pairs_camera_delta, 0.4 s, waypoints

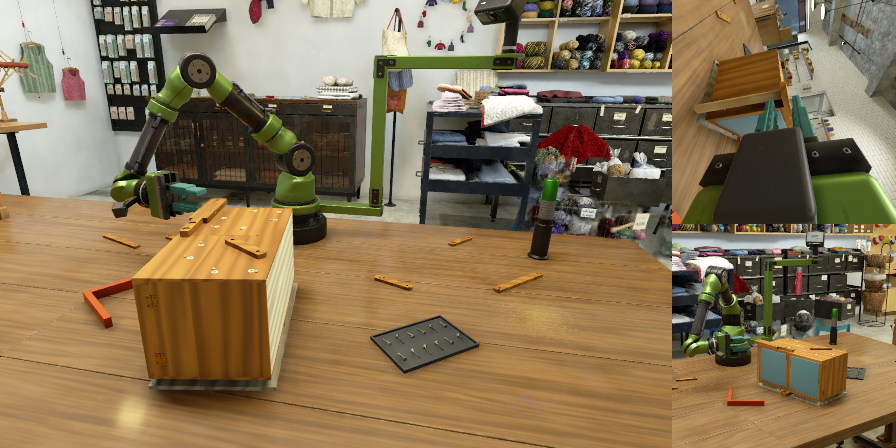R -282 -49 831, 89 14 -43, 0 -95 -32, 24. Camera 400, 1 -95 -33

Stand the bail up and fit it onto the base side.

position x=-4 y=-12 z=-5 rotation rx=+1.2 ry=-2.2 rz=+6.5 grip=+24
